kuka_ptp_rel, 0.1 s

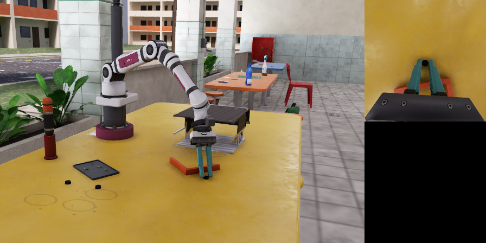R joints 25 64 70 -47 32 -121, 520 -318 777, 25 -43 -87, -87 -50 0, 16. Camera 773 -1317 1193, -31 92 -23, 94 33 3

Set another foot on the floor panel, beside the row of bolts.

PTP_REL {A1 0.00, A2 -0.36, A3 0.00, A4 0.36, A5 0.31, A6 -0.59}
GRIP(10.0)
